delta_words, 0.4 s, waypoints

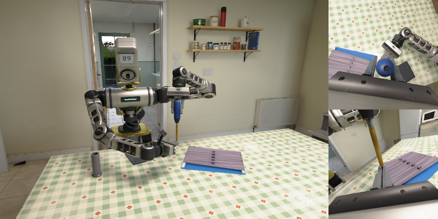R 58 432 963, 63 13 76, 77 0 -64, 2. L 63 258 963, -9 86 -50, -98 0 18, 33. Base. Camera 554, 0 25 97, 100 0 0

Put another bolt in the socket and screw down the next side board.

R tipaway 0 open 10 L up 1 tipaway 0 close 33
